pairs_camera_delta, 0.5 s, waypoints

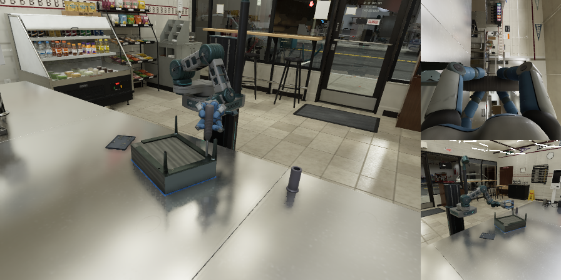R -5 -72 1046, -10 38 -92, -65 -72 -23, 42, tips 0 -30 155, 30 0 154, 0 31 155, -31 0 156. Base. Camera 1358, 5 -91 -41

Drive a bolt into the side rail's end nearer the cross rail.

position x=-1 y=+3 z=+2 rotation rx=+0.7 ry=+0.0 rz=-0.2 grip=-15 thumb thumb_x=+0 thumb_y=+19 thumb_z=-9 index index_x=-31 index_y=+0 index_z=-16 middle middle_x=+0 middle_y=-31 middle_z=-17 ring ring_x=+32 ring_y=+0 ring_z=-17 | base forward=+0 left=+0 turn_left=+0.0
